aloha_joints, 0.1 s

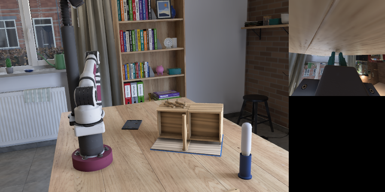R joints -77 58 133 117 79 -31, -57 413 15, -45 72 -53, -84 -54 0, 11. Camera -18 -1036 523, 24 94 -23, 96 -26 -6
[-1.351, 1.014, 2.326, 2.043, 1.372, -0.544, 0.14]

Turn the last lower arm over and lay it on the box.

[-1.340, 0.987, 2.337, 2.034, 1.355, -0.528, 0.00]
